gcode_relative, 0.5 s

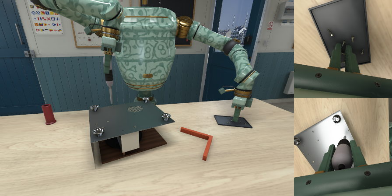R 397 -203 278, 0 -20 -98, -100 -2 0, 31. L 446 395 25, 0 0 -100, -66 75 0, 9. Base. Camera 980 -120 364, -93 13 -35, 14 99 -1

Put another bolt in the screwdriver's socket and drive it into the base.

T1 G91 G1 X-0.9 Y0.7 Z-8.0 A0.0 B0.0 C0.0 S21.3
T2 G91 G1 X0.0 Y0.0 Z0.0 A0.0 B0.0 C0.0 S9.6
